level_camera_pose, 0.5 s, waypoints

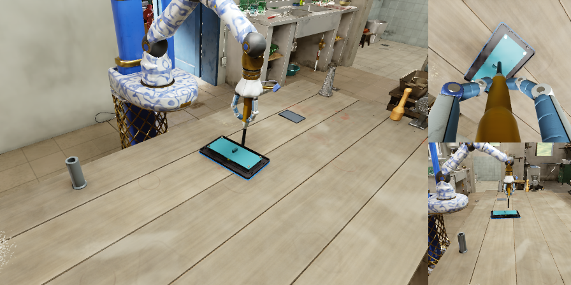R 135 483 872, 1 100 2, -55 2 -84, 21, tips 0 -20 146, 15 10 146, -15 9 146. Base. Camera 679, 2 57 82, 100 -4 0
R534621468501600502445502416021t500500500i500500500m500500500 B500500500

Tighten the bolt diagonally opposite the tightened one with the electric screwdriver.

R551620462502600501445502416027t500533479i462477465m538478465
